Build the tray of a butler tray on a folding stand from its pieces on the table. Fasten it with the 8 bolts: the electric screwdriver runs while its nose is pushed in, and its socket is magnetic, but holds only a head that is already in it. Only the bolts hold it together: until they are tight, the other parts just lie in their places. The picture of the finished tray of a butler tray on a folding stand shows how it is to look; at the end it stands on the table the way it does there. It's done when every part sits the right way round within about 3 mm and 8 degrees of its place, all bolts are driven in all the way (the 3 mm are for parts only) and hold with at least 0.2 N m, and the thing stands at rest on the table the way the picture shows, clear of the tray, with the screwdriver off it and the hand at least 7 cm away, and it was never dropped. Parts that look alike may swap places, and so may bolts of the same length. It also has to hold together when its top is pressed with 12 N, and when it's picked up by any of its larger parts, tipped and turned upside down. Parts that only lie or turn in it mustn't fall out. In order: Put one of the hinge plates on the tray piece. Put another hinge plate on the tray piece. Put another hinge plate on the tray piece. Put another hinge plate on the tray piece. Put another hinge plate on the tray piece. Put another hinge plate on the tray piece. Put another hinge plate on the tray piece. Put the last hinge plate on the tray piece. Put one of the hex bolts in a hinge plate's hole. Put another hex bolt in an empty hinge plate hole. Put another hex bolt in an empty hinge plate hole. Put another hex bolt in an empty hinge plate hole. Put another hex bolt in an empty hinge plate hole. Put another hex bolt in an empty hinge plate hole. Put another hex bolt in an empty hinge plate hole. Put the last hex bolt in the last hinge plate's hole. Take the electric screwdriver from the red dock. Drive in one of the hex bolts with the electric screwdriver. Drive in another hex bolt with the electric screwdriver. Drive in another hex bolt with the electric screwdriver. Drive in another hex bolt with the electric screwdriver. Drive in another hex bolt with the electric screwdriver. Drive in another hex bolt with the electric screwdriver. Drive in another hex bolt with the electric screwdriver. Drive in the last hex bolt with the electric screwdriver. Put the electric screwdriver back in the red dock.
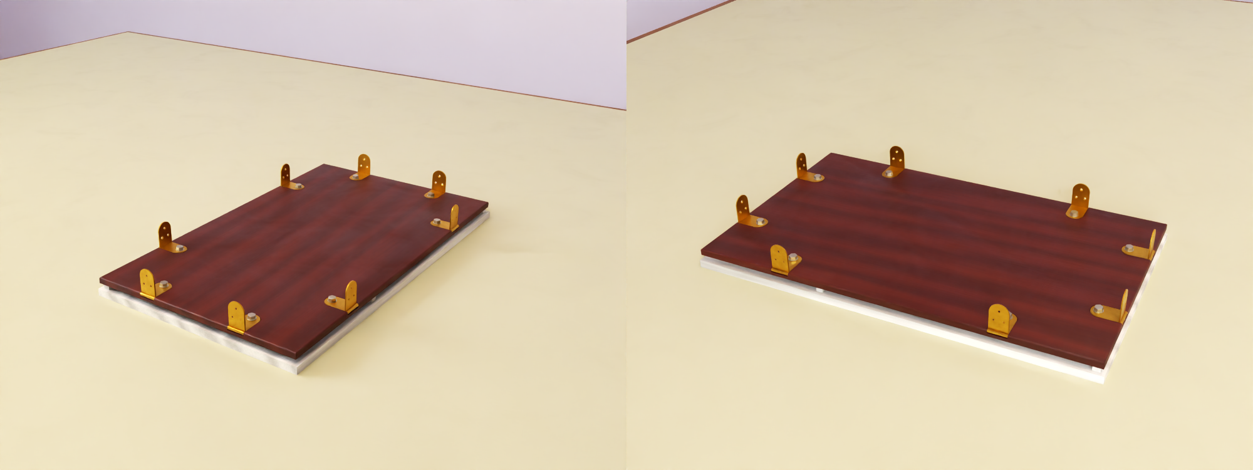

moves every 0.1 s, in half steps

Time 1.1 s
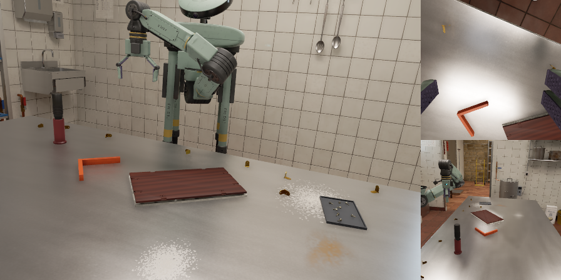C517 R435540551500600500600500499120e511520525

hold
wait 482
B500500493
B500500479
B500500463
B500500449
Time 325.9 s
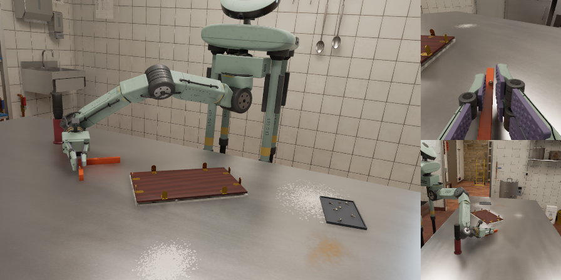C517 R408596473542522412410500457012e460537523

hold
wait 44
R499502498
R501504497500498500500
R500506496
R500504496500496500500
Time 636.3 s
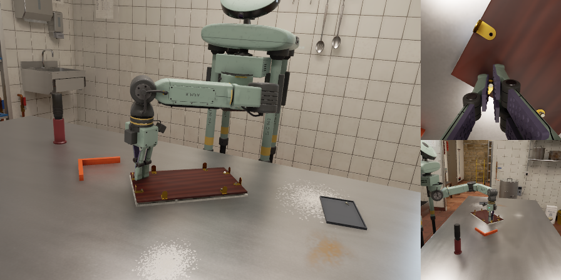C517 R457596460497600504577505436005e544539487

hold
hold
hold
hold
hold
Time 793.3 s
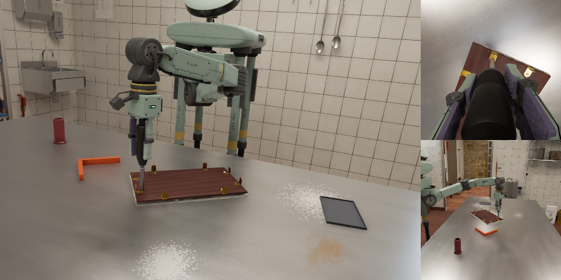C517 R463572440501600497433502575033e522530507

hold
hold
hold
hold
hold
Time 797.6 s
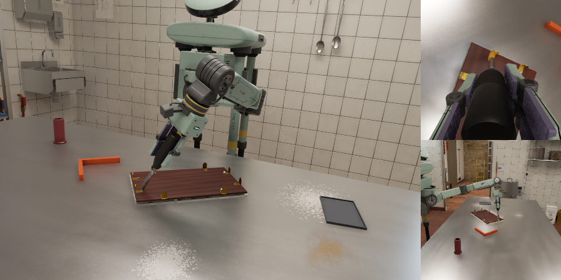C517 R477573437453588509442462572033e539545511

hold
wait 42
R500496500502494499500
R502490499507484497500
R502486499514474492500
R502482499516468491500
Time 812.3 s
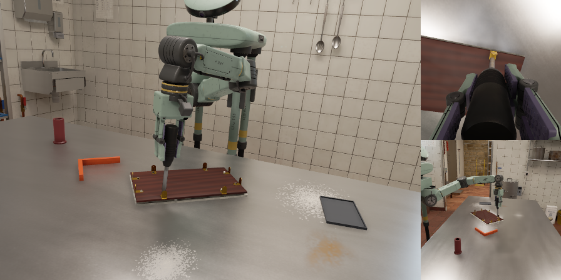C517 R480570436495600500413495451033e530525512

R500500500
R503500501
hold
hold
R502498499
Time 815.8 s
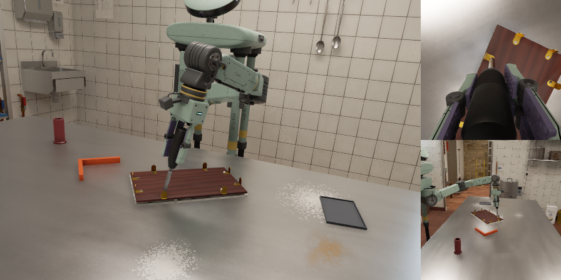C517 R484571437481598495434491575033e541536515

R476494515488498477500
R477494517488498477500
R482496514492498482500
R491498509496500491500
R495500504500500496500
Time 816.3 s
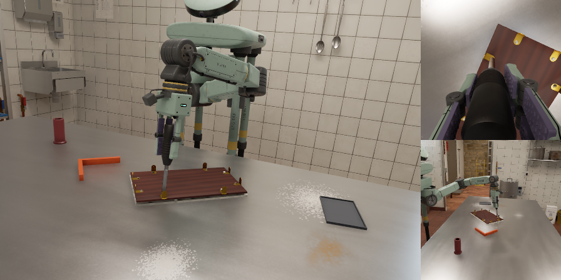C517 R479571440495599486433508574033e540530516

R498502501
hold
hold
R497500497505500498500
R493500490511500495500
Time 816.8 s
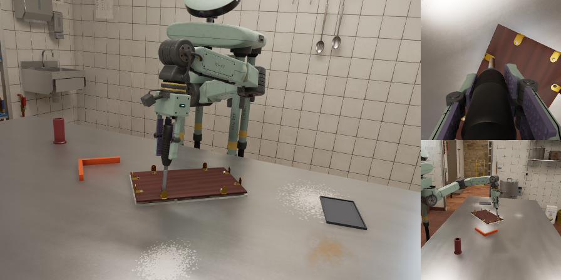C517 R479571439497599488433507574033e539530515

R491500484517500495500
R492500482517500495500
R494500487512500497500
hold
hold
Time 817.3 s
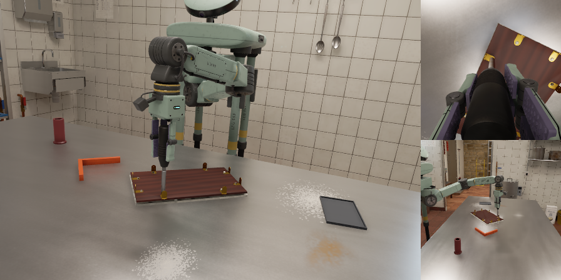C517 R478570436501600497433502574033e528529510

R498500501
hold
hold
hold
hold
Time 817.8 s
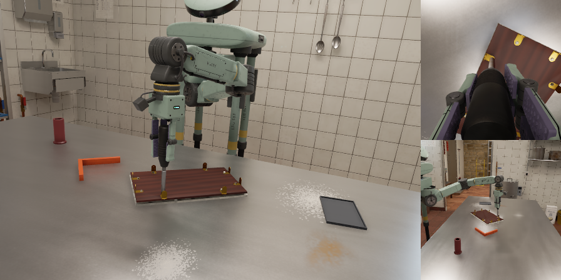C517 R478570436501600497433502574033e528529510

hold
hold
hold
hold
hold
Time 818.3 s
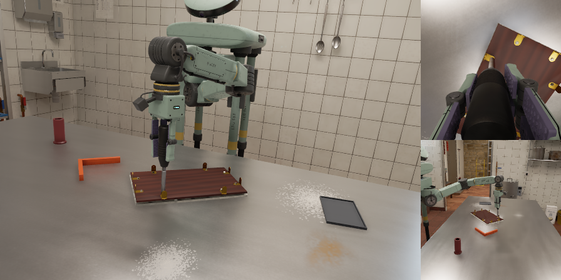C517 R477570436501600497433503574033e528529510

hold
R500502500
R498504501
R498506501
R497508499
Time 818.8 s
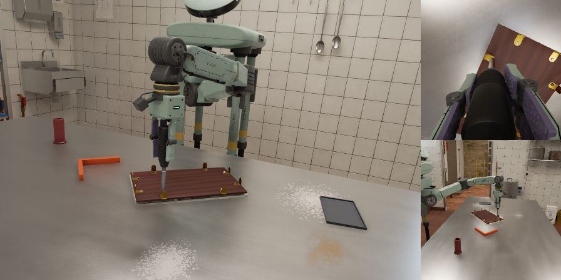C517 R477571436501600497433503574033e528529510

hold
R498508501
R500510500
R499510498
R499510498
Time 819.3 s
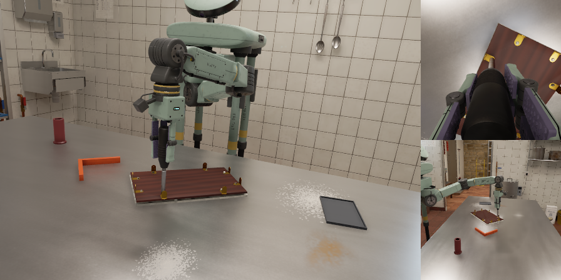C517 R477571436501600498433502574033e528530510

hold
R500512500
hold
R499512498
R499514498
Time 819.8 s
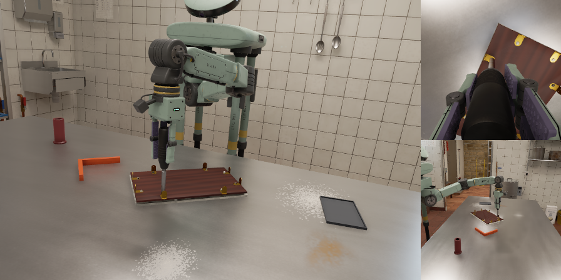C517 R478572436501600498433502574033e528530510

hold
hold
hold
hold
hold
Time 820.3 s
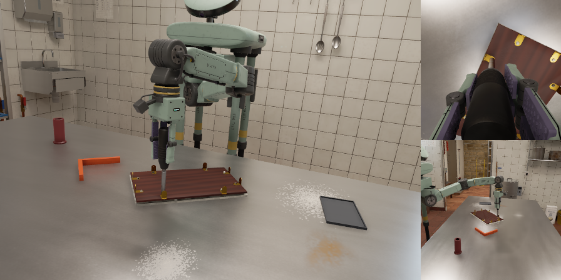C517 R478572436501600497433502574033e528530510

hold
hold
hold
hold
hold
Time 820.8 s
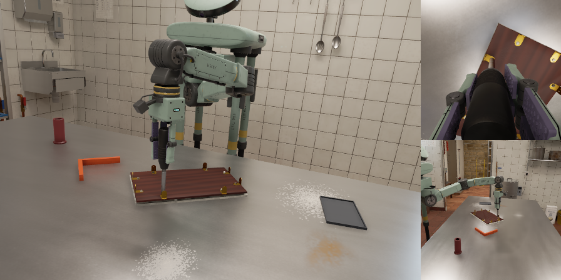C517 R478572436501600498433502574033e528530510

hold
hold
hold
hold
hold
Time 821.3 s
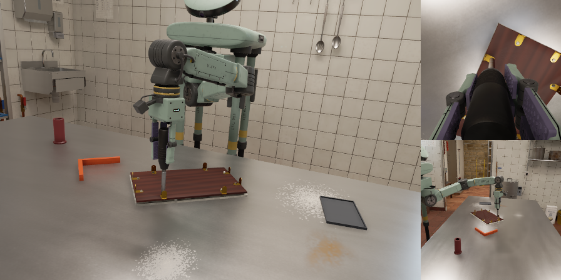C517 R478572436501600498433502574033e528530510

hold
hold
hold
hold
hold
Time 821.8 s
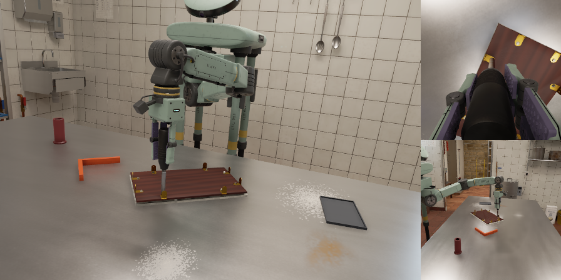C517 R478572436501600498433502574033e528530510

hold
hold
hold
hold
hold
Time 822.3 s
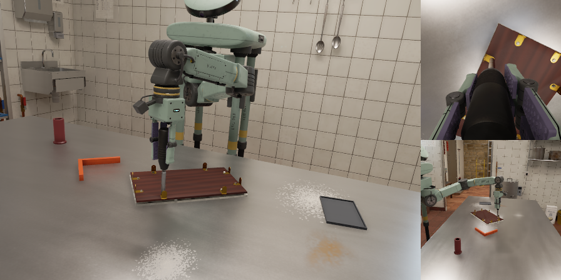C517 R478572436501600498433502574033e528530510

hold
hold
hold
hold
hold
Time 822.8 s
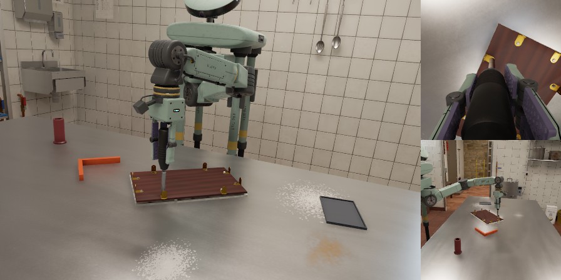C517 R478572436501600498433502574033e528530510

hold
R500504500
R500498500
R504496500501500506500
R512498501501500513500
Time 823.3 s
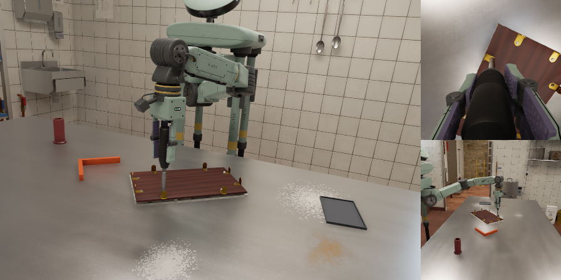C517 R478571436498600498433501574033e529530510

R522500501501500522500
R527502501501502528500
R530504500502502530500
R529504500501500528500
R528506499503500527500
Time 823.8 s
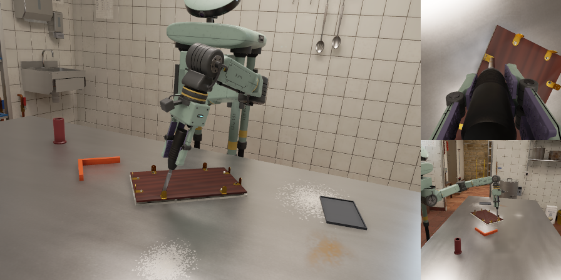C517 R485572436474597498435484575033e541537514

R529506500502500530500
R527508501502500530500
R526508499501500528500
R519502498502500519500
R511494500500500511500
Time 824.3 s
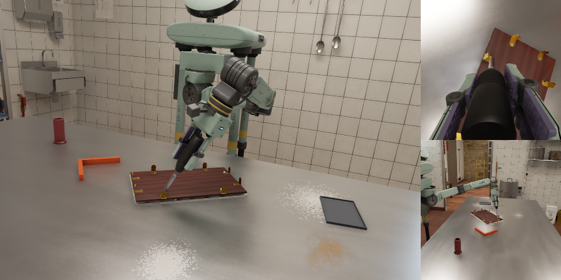C517 R491574436453588499441469574033e549546518

R504492500
hold
hold
hold
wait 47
R502492499503496501500
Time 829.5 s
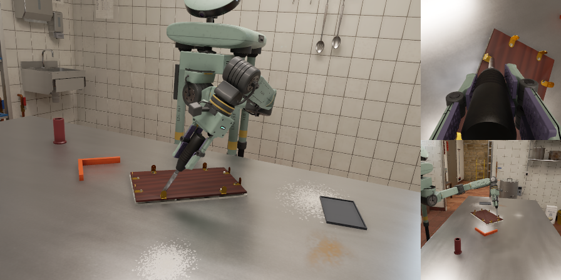C517 R492573436452588499441469574033e549546518

R502480499508488499500
R504474500514478496500
R512476503516472493500
R523482507517470494500
R532488512517470494500
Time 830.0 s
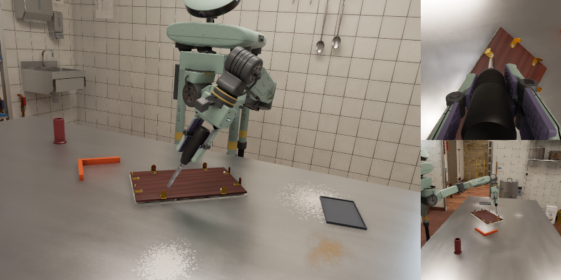C517 R495568437456590501425463555033e548541518

R535492515517468494500
R535494515516468493500
R534494513516470493500
R534496513516470493500
R534496511516468493500
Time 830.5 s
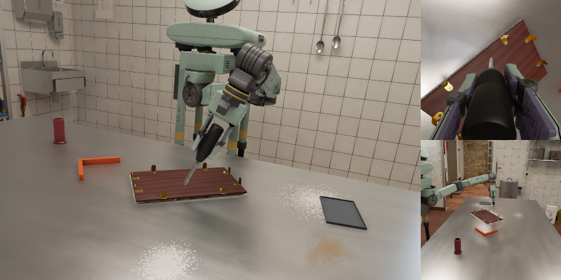C517 R504567440461592502411462525033e551538522

R535494511516468493500
R538494512516468493500
R536494512515468493500
R535492515514468492500
R537492514514466492500
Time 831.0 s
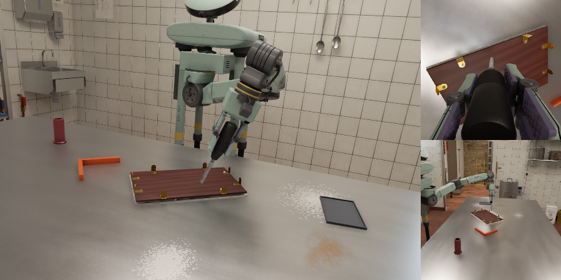C517 R514566444466594504406467492033e554534525

R536494512514466492500
R538496512514468492500
R538496512512468492500
R537496514512468492500
R533496514512470492500
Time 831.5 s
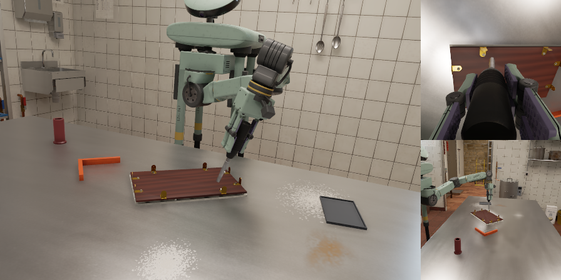C517 R524565447471596506411476460033e556530529

R527494512510474493500
R519494509506482495500
hold
hold
R500500500500500500500
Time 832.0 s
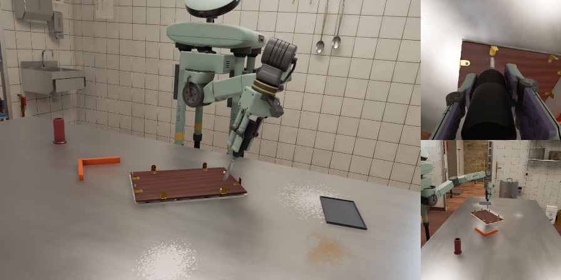C517 R527565449474596507416481450033e557529531

R500498500
R500498500
hold
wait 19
R494500501499500492500
R484504503496500480500
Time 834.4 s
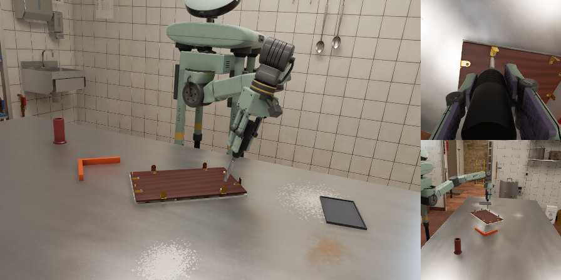C517 R526565448477597506415483450033e557528531

R473506503491500471500
R471508504490500467500
R477508503494500472500
R483510501496500480500
R489512500497500488500
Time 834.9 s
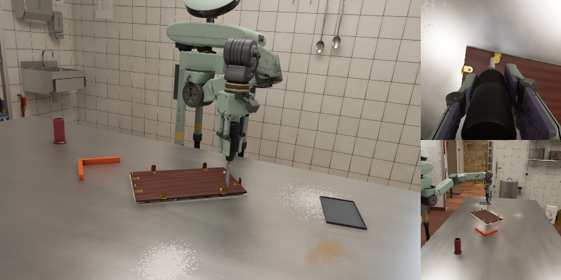C517 R520568449501600500413501451033e555522531

R496514500
R500510500
R497506499
R496500500
R496498500
